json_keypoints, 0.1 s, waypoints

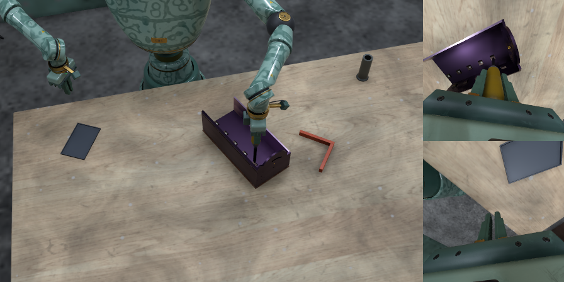R 331 -329 114, 0 0 -100, 94 -34 0, 7. L 576 370 190, 1 1 -100, 100 6 1, 30. Base. Camera 1626 325 1621, -58 -6 -81, -6 100 -3
{"right": {"points": [331.0, -329.7, 233.8, 317.8, -324.8, 113.9, 343.6, -334.2, 113.8]}, "left": {"points": [574.8, 368.9, 309.6, 600.7, 371.0, 189.8, 550.4, 368.2, 189.5]}, "base": [0.0, 0.0, 0.000]}

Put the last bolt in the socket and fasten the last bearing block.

{"right": {"points": [330.0, -329.1, 234.1, 317.2, -323.8, 114.0, 344.1, -333.6, 114.1]}, "left": {"points": [574.9, 371.0, 305.7, 585.5, 372.1, 185.7, 565.5, 371.1, 185.6]}, "base": [0.1, -0.4, 0.000]}
